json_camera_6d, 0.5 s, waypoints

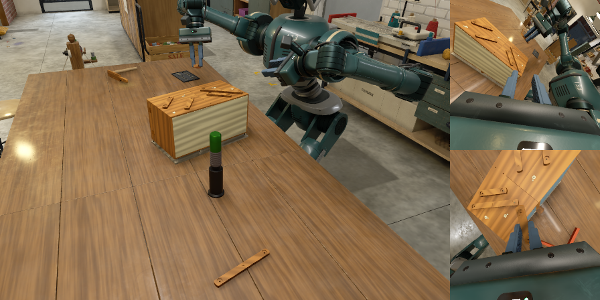R -100 -310 1188, 5 99 16, -100 4 6, 15. L 129 -233 944, -57 -11 82, 60 -74 31, 30. Base. Camera 1373, 0 -85 -53
{"right": {"position": [-0.100, -0.310, 1.188], "rotation": [-0.053, 0.164, -0.985, -0.997, 0.043, 0.061], "gripper": 0.015}, "left": {"position": [0.129, -0.233, 0.944], "rotation": [-0.571, -0.660, -0.488, 0.595, -0.743, 0.307], "gripper": 0.030}, "base": [0.000, 0.000, 0.000]}

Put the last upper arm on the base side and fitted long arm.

{"right": {"position": [-0.071, -0.296, 1.182], "rotation": [-0.684, 0.248, -0.686, -0.729, -0.201, 0.654], "gripper": 0.000}, "left": {"position": [0.129, -0.233, 0.944], "rotation": [-0.570, -0.660, -0.489, 0.597, -0.742, 0.307], "gripper": 0.030}, "base": [0.000, 0.000, 0.000]}
